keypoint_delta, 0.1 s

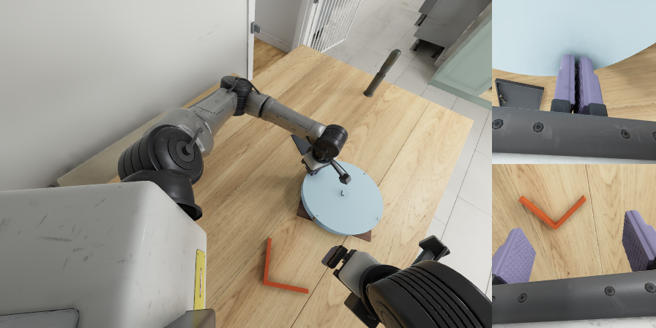R 199 401 -12, 12 98 12, 70 0 -71, 94. L 243 611 325, 0 100 0, -91 0 -41, 5. Base. Camera 675, 0 87 50, 100 0 0

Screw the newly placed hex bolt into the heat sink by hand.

R500500500 L500500500504500502496500498 B500500500
